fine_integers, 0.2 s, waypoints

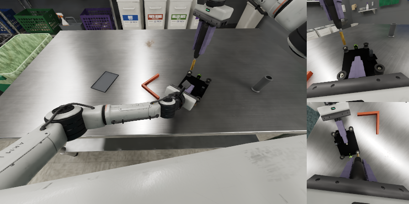R 599 -303 190, 0 0 -100, 93 37 0, 34. L 494 -270 44, 61 -68 -40, -75 -67 0, 0. Camera 140 -12 490, 55 -9 -83, -17 -99 0
59929,-30265,19030,17589,25984,49,3444,49354,-26981,4445,21059,-9448,13832,0

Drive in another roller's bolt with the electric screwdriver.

59521,-29689,18431,17595,25997,44,2446,49358,-26928,4287,21130,-9461,13773,0
